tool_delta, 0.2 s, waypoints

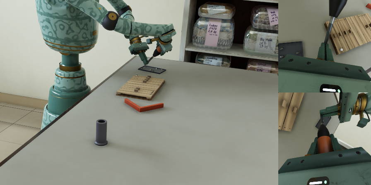R 145 470 1981, -7 65 76, -50 -68 54, 37. L 73 561 2045, 47 72 -51, -73 0 -68, 2. Base. Camera 643, 2 34 94, 100 -6 0

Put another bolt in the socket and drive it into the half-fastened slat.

R500501499500500500463 L500500500500500500515
